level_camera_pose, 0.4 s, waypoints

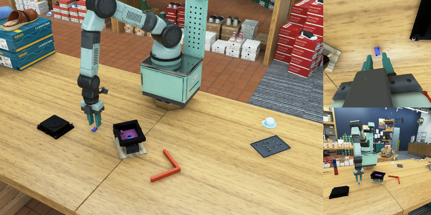R -317 932 1229, 0 100 0, -92 0 40, 30. Camera 973, 0 57 82, 100 0 0
R421733557500600500408500540030

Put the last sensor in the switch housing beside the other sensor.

R420740558500600500408500540030
